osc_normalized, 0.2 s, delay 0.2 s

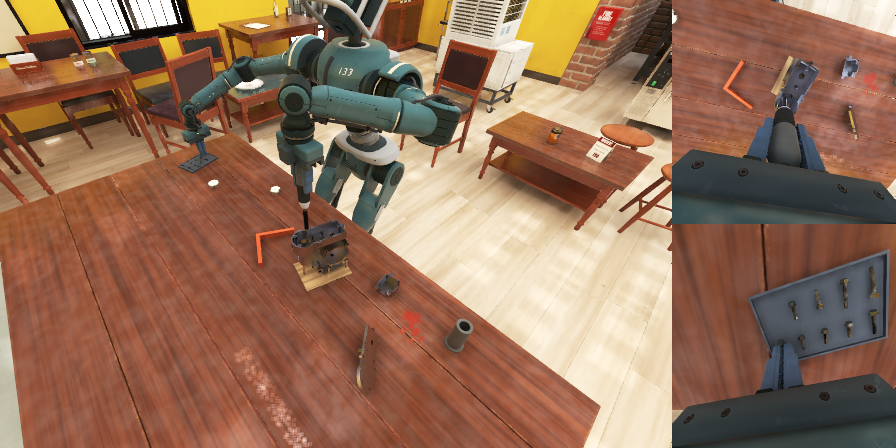R 434 -567 15, -1 1 -100, 98 21 -1, 3. L 476 294 333, 0 0 -100, 0 100 0, 30. Base. Camera 806 777 766, -48 -53 -70, -74 67 1

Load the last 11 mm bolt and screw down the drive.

[0.000, 0.000, 0.000, 0.000, 0.000, 0.000, 1.00, 0.006, 0.004, -0.036, 0.000, 0.000, 0.000, 1.00, 0.000, 0.000, 0.000]
